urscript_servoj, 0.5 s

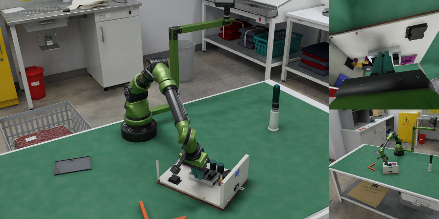R joints 1 46 -6 77 0 83 -156, 482 26 61, -15 31 -94, -90 -44 -1, 6. Camera 1417 -569 905, -79 40 -46, 47 88 -4
servoj([0.0124, 0.8040, -0.1104, 1.3474, -0.0042, 1.4401, -2.7292])
rq_move(239)

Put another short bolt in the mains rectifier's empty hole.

rq_move(212)
